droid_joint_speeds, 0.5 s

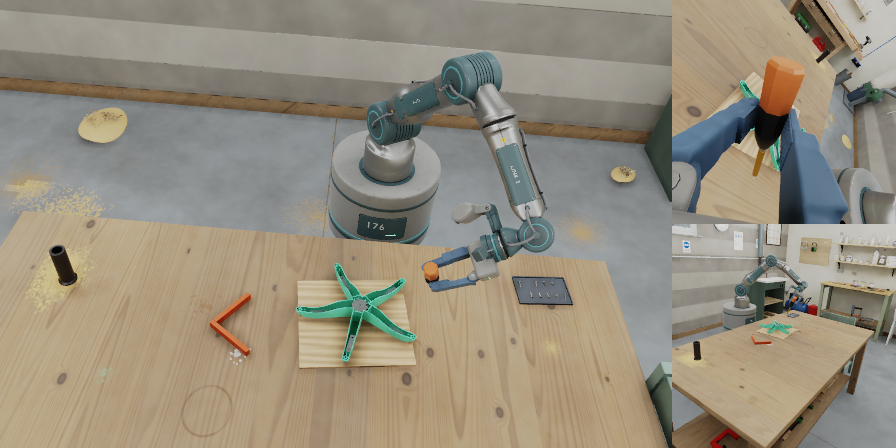R joints -29 38 90 -50 88 -72, 568 83 245, 5 -86 -51, -88 -29 39, 31. Torso joints 110. Base. Camera 1503 -129 1283, -71 -1 -70, -6 100 6

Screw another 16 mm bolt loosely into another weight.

[0.26, 0.04, 0.13, -0.35, 0.01, 0.62, 0.76, 0.000, 0.000, 0.000, 0.000]
